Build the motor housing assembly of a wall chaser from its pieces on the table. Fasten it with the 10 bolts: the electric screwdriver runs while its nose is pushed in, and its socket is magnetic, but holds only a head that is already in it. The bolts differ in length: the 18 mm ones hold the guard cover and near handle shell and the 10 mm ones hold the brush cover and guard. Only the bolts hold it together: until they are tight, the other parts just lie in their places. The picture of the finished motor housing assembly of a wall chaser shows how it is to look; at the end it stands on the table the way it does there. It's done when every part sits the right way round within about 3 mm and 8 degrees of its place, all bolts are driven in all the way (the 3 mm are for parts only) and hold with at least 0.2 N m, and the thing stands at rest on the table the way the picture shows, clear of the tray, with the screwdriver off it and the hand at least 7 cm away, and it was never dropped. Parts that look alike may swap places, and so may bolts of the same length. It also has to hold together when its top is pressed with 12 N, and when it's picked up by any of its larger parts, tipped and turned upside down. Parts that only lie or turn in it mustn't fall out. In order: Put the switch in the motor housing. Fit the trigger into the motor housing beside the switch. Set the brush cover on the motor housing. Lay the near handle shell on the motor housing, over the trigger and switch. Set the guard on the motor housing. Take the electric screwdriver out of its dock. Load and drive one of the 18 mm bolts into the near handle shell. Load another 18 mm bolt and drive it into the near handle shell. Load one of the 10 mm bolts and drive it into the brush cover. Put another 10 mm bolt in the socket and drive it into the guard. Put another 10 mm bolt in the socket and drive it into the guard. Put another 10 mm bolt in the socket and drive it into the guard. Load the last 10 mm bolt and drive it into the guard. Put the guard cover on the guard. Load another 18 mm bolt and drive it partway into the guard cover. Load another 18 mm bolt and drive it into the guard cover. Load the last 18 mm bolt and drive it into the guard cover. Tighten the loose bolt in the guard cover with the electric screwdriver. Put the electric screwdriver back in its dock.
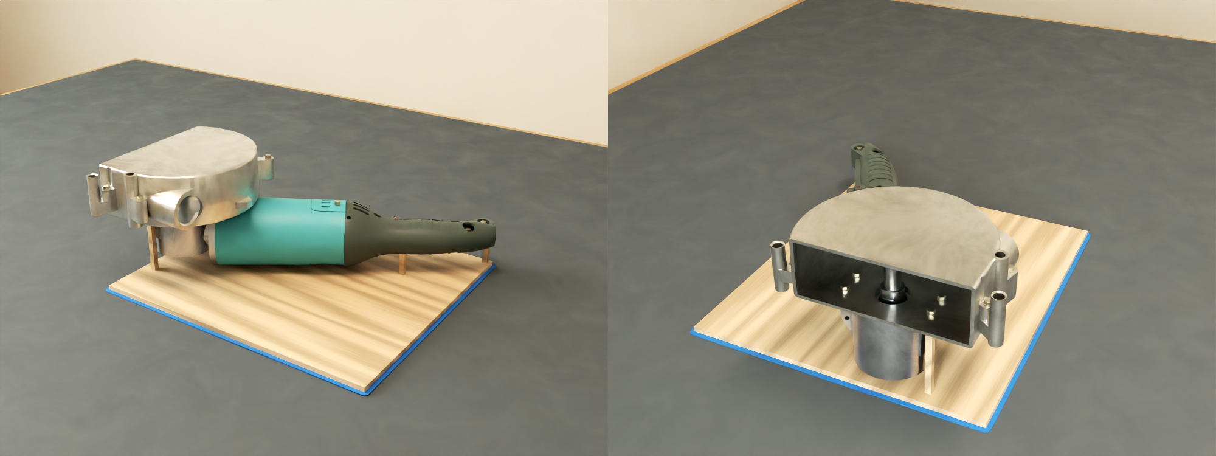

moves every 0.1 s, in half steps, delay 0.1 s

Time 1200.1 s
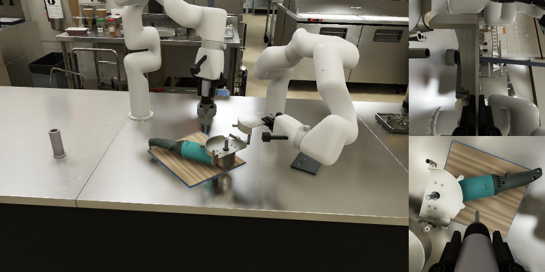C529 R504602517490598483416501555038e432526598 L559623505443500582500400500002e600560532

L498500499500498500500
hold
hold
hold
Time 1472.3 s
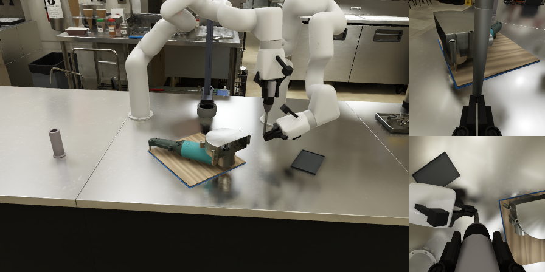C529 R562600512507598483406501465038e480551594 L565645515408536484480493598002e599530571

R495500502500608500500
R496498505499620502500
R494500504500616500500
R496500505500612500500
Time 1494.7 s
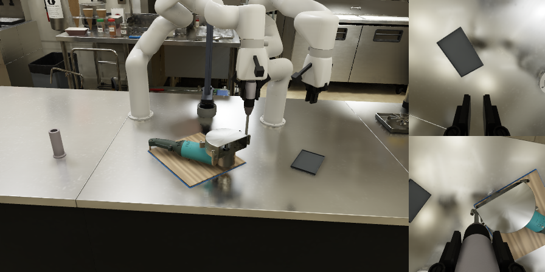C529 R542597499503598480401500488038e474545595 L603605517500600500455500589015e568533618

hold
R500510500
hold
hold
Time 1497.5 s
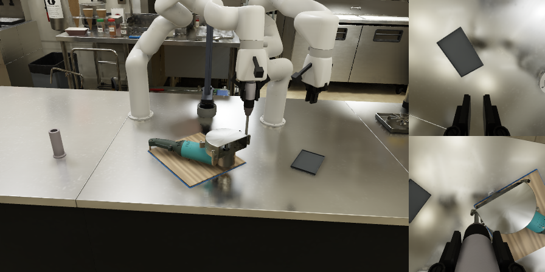C529 R542598499503598480401500488038e474545595 L603605517500600500455500589015e568533618

hold
R497512501
R497514501
hold
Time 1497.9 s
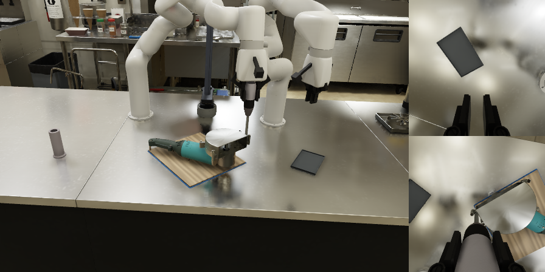C529 R542598499503598480401500488038e474545595 L603605517500600500455500589015e568533618

hold
hold
hold
R498514499
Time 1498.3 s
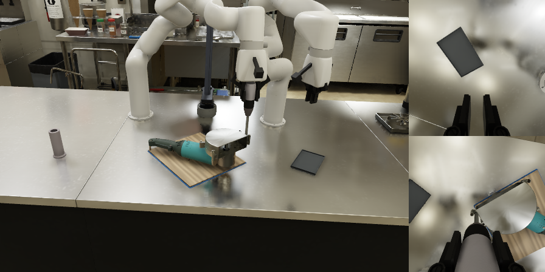C529 R542598499503598479401500488038e474545595 L603605517500600500455500589015e568533618

hold
hold
hold
R497514501
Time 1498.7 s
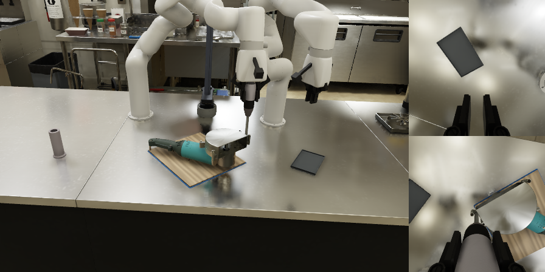C529 R542599499503598480401500488038e474545595 L603605517500600500455500589015e568533618

hold
hold
hold
hold
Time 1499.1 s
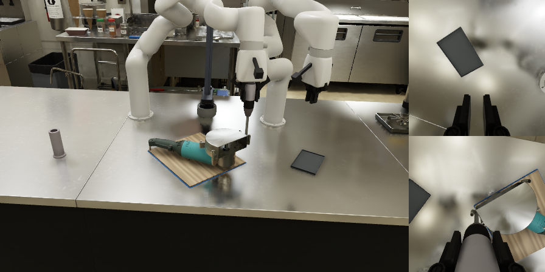C529 R542599499503598480401501488038e474545595 L603605517500600500455500589015e568533618

R499514502
hold
hold
hold
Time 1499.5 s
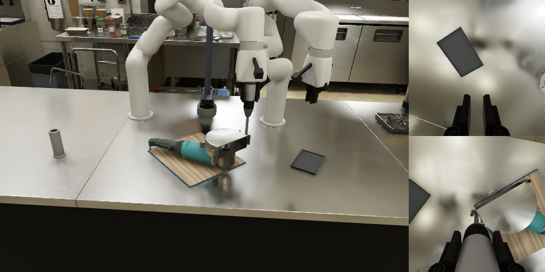C529 R542599499503598479401500488038e474545596 L603605517500600500455500589015e568533618

R498514499
hold
hold
R499514502
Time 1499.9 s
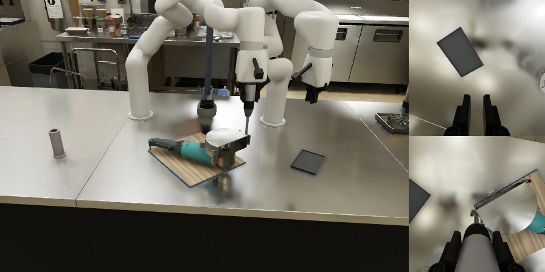C529 R542599499503598480401501488038e474545595 L603605517500600500455500589015e568533618

hold
hold
hold
R497514501
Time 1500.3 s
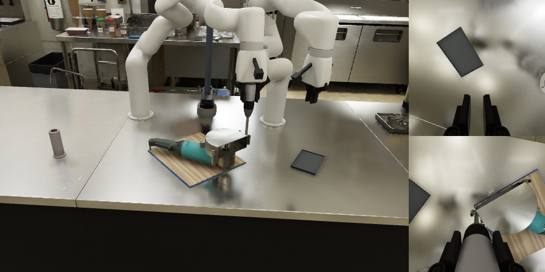C529 R542599499503598479401500488038e474545595 L603605517500600500455500589015e568533618

hold
hold
hold
R499514502
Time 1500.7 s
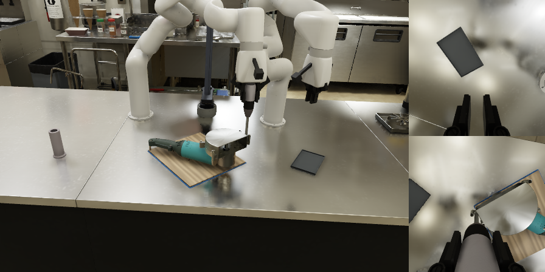C529 R542599499503598479401501488038e474545596 L603605517500600500455500589015e568533618

hold
R499516502
hold
hold
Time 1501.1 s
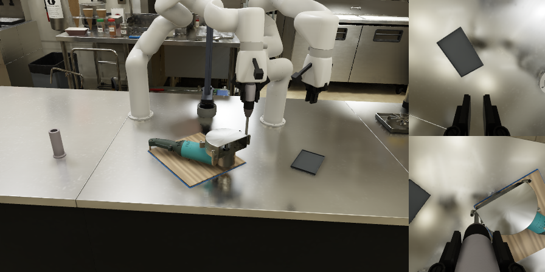C529 R542599499503598479401501488038e474545595 L603605517500600500455500589015e568533618

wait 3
Re405448411
hold
hold
R501516507
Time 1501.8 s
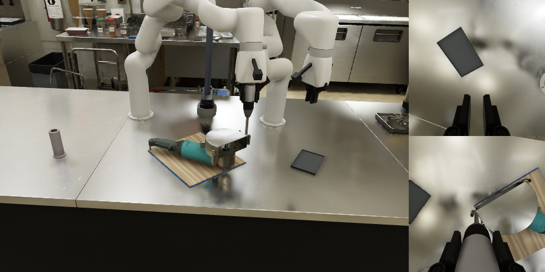C529 R542599499503598479401501489038e462538585 L603605517501600500455500589015e568533618

hold
hold
hold
hold
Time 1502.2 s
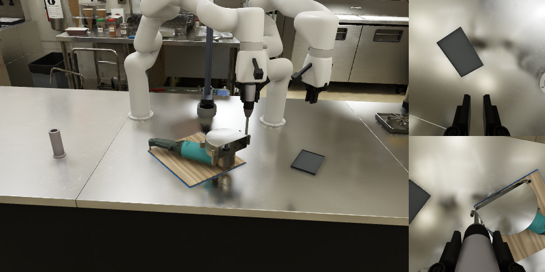C529 R542599499503598479401501488038e462538585 L603605517500600500455500589015e568533618

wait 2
R499514502
R499512502
R499508502
R499506502
R499500502
R499494502
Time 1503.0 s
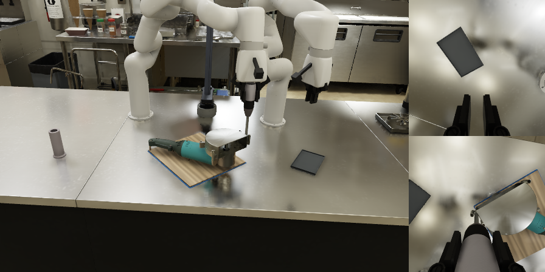C529 R542599499503598479401500488038e462538585 L603605517500600500455500589015e568533618

R497488501
R497478501
R497468501
R497464501
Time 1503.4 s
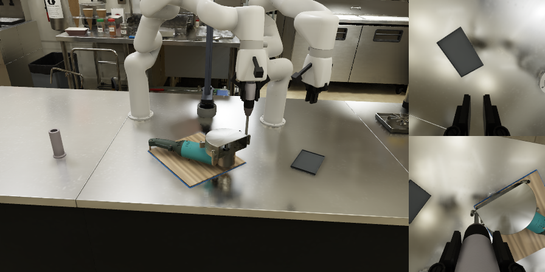C529 R542597499503598479401500488038e462538584 L603605517500600500455500589015e568533618

R498478499
R501484498
hold
R500490500
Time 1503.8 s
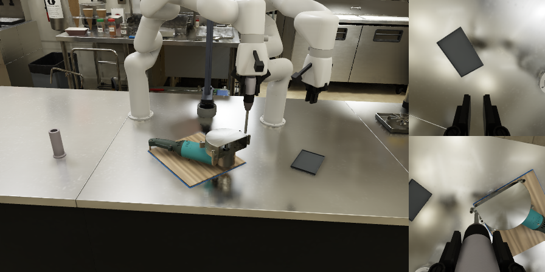C529 R542592499502598480401500488038e462539584 L603605517500600500455500589015e568533618

hold
hold
hold
hold
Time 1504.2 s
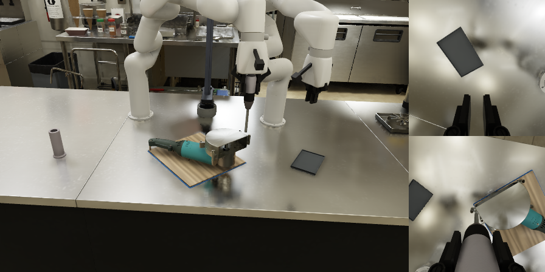C529 R542592499502598480401500488038e462539584 L603605517500600500455500589015e568533618

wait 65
R492494498
R482488496500502500500
R464480492500504500500
R448476489500506500500
R430474485500510500500
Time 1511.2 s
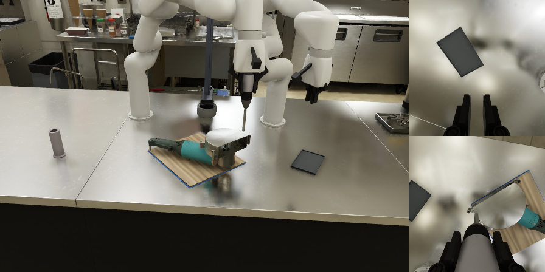C529 R536590498502598480400500490038e457536585 L603605517500600500455500589015e568533618

R418476486500510500500
R410486485500510500500
R406492483500512500500
R409506482502512501500
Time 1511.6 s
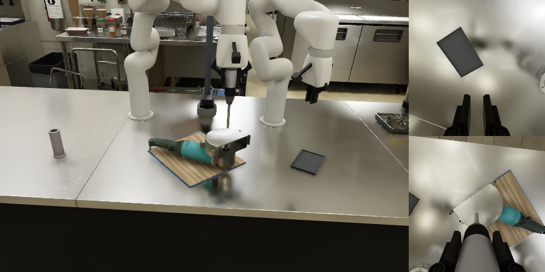C529 R519586495501598479400500497038e446531588 L603605517500600500455500589015e568533618

R419512484502510501500
R435516487499508502500
R451514491499506502500
R473512496500504500500
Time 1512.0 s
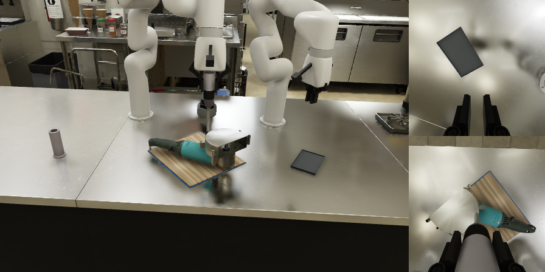C529 R503589492499598479400500505038e439528590 L603605517500600500455500589015e568533618

R487510499
R496500500
hold
R500498500
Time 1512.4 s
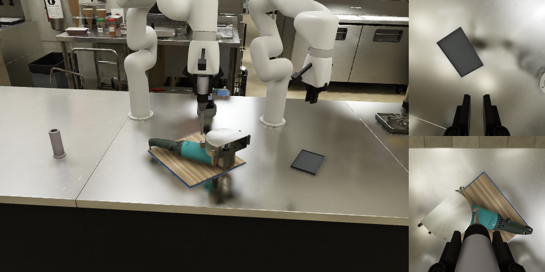C529 R501591491498598479400500506038e438528590 L603605517500600500455500589015e568533618

hold
hold
hold
hold
hold
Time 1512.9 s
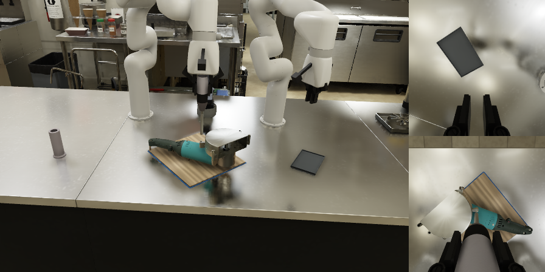C529 R501591491498598479400500506038e438528590 L603605517500600500455500589015e568533618

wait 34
R500498500
R499502497
R499506497
R497510496
R499510497
R499512497
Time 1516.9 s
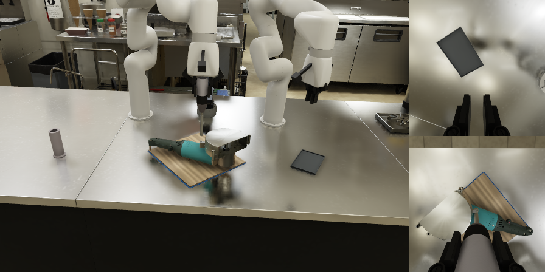C529 R500593491498598479400500506038e439528590 L603605517500600500455500589015e568533618

R500512500
R499508502
R499504502
R500502500
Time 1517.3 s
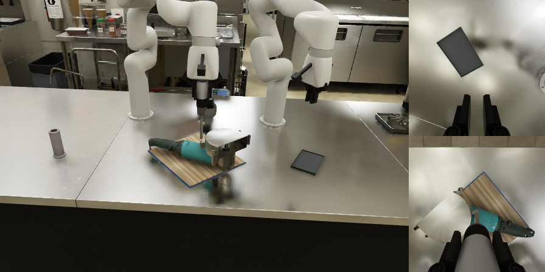C529 R500595491498598479400500506038e439528590 L603605517500600500455500589015e568533618

hold
hold
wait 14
R500500500
R500502500
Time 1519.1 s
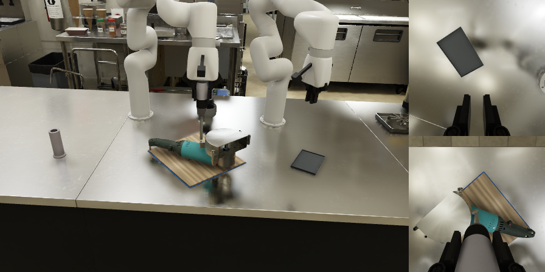C529 R500596490498598479400500506038e439528590 L603605517500600500455500589015e568533618

R499504502
R499506502
R500506500
R500504500
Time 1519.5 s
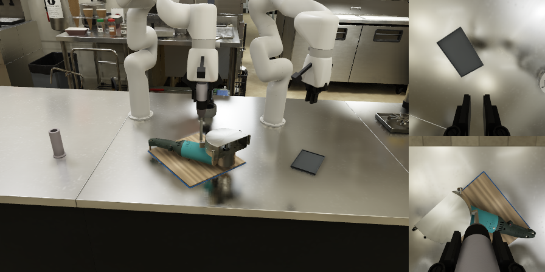C529 R500597491498598479400500506038e439528590 L603605517500600500455500589015e568533618

R499498502
R499498502
hold
hold
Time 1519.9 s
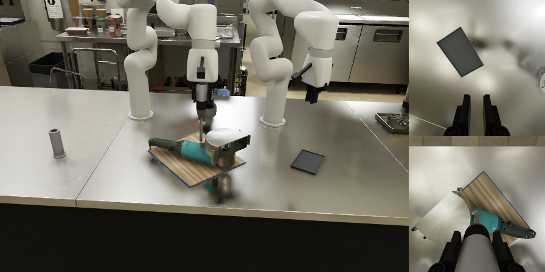C529 R500597491498598479400500506038e439528590 L603605517500600500455500589015e568533618

hold
hold
hold
hold
hold
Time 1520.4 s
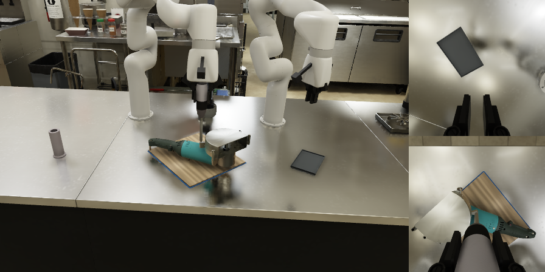C529 R500597491498598479400499506038e439528590 L603605517500600500455500589015e568533618

hold
hold
hold
hold
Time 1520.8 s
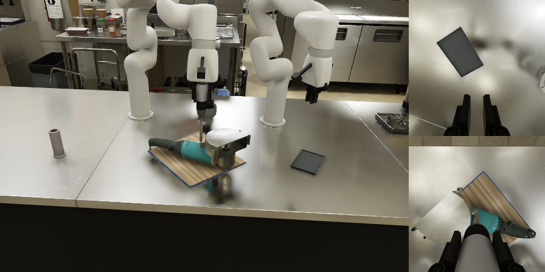C529 R500597491498598479400500506038e439528590 L603605517500600500455500589015e568533618

hold
hold
R500504500
R499508502
R499510502
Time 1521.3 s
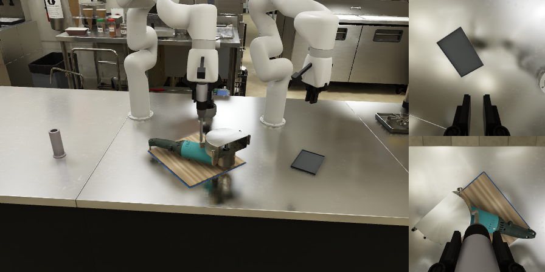C529 R500597491498598479400500506038e439528590 L603605517500600500455500589015e568533618

R499512502
R499512502
hold
R498512504
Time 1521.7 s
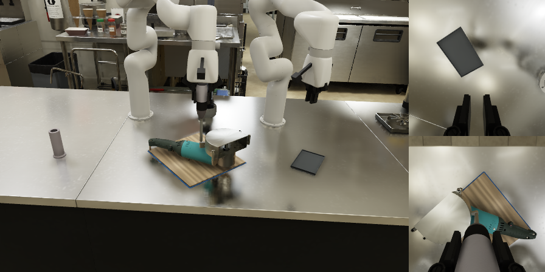C529 R500598491499598479400500506038e438528590 L603605517500600500455500589015e568533618

hold
R498510504
R499512502
hold
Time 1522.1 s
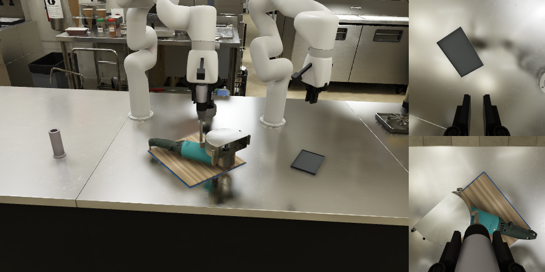C529 R500598491499598479400500506038e438528590 L603605517500600500455500589015e568533618

R499512502
hold
R498514504
hold
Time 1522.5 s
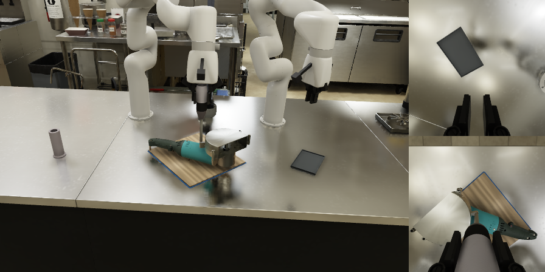C529 R500599491499598479400500506038e438528590 L603605517500600500455500589015e568533618

hold
R499514502
hold
hold
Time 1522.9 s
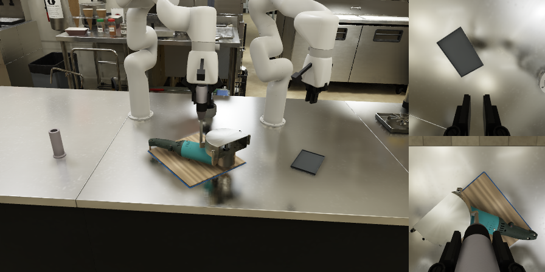C529 R500599491498598479400500506038e439528590 L603605517500600500455500589015e568533618

hold
R498514504
hold
hold
